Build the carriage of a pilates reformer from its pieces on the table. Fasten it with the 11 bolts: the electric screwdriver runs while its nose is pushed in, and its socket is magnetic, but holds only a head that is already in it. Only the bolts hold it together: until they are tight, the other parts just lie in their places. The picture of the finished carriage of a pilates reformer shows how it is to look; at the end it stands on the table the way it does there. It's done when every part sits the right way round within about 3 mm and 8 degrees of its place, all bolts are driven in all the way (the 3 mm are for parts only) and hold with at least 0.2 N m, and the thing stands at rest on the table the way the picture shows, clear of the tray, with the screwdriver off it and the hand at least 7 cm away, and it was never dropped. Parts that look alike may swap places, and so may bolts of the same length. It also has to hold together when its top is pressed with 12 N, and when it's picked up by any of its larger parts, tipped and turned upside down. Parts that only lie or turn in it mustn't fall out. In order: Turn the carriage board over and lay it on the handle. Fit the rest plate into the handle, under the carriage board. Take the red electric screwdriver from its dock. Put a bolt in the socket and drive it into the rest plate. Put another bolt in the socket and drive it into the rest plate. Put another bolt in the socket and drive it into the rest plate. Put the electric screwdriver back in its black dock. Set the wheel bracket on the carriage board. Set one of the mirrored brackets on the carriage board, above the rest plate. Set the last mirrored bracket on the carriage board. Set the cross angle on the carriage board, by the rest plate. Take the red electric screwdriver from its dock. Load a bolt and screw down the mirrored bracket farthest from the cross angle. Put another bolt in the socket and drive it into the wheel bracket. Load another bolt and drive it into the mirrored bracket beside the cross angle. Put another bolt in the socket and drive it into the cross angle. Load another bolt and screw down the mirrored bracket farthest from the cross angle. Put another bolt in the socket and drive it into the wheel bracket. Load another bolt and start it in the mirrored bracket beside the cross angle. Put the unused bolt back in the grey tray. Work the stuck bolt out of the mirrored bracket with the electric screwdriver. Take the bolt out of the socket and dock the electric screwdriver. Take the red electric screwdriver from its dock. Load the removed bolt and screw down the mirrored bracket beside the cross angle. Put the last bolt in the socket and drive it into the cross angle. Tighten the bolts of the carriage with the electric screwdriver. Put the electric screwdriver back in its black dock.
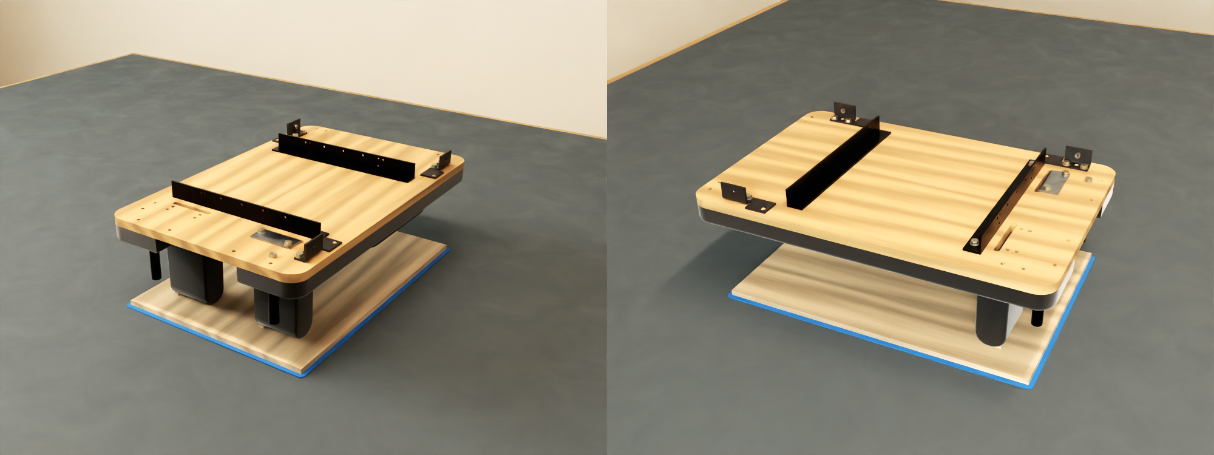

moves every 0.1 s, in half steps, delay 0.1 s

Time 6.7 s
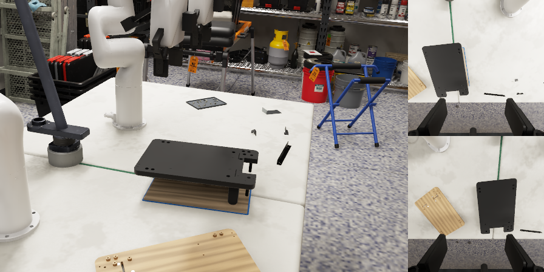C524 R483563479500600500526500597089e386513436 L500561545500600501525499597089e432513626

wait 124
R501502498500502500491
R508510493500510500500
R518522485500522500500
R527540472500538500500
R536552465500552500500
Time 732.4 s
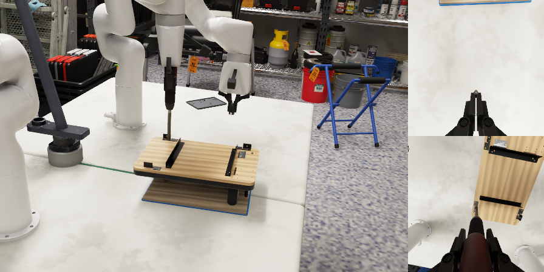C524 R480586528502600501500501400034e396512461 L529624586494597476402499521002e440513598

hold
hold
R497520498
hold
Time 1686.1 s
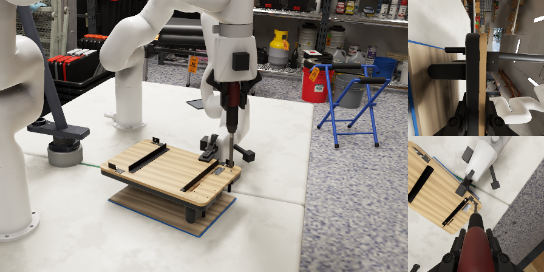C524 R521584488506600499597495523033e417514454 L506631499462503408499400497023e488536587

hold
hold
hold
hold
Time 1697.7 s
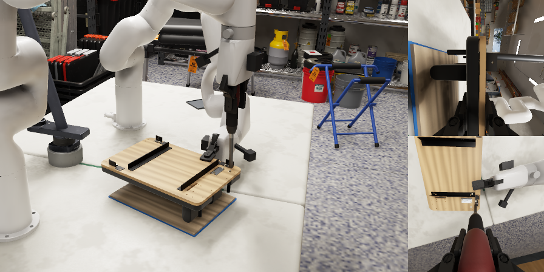C524 R522584488506600500570496572033e418515452 L507631499462504408499400497023e488536587

R495504497504572500500
R494504499504572500500
R493502501503574499500
R496502500502572501500
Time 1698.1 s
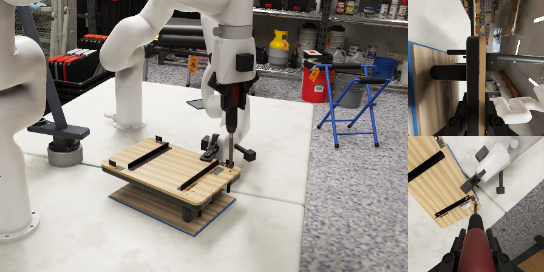C524 R521584488506600498596495527033e417514453 L507631499462503408499400497023e488536587

R498502503502570501500
R498500503502572501500
R499498506502572501500
R499498506502572501500
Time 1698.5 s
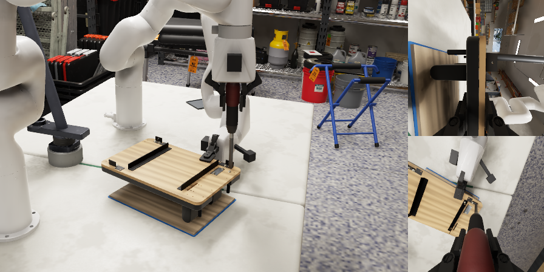C524 R520585489504600495597495475033e418515453 L507631500462504408499400496024e488536587

R501498507502572501500
R502498508503572499500
R504496509502572501500
R505496507502570501500
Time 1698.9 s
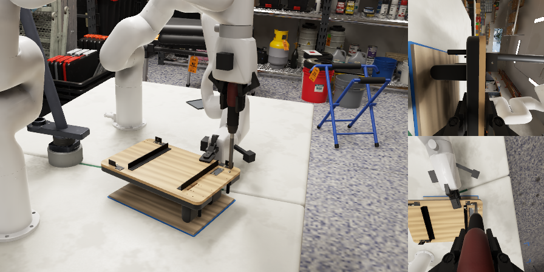C524 R520585490501600493571494430033e420516454 L507631500462504408499400496023e488536587

R505496507503570499500
R505496507504572498500
R508498507503572499500
R509498505503570499500
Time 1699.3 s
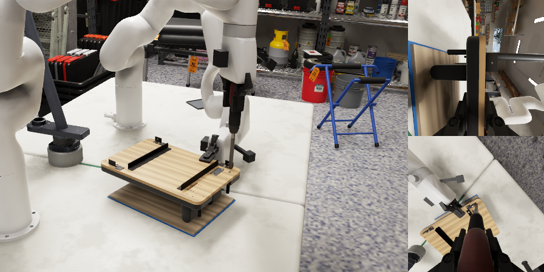C524 R521585491498600493527494404033e424517454 L507631500462504408499400496023e488536587

R510498503503570499500
R509500500504554498500
R506498501503526499500
R503498499505506499500
